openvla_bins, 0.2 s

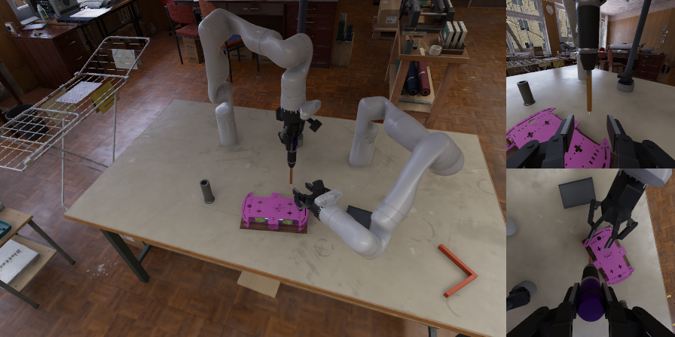R 133 -89 974, 8 72 69, -61 58 -53, 31. L 182 78 1042, -41 -42 81, 89 -35 27, 47. Camera 1712, -8 -72 -69

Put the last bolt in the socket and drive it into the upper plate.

155 140 132 129 127 129 44 161 132 116 128 127 127 148
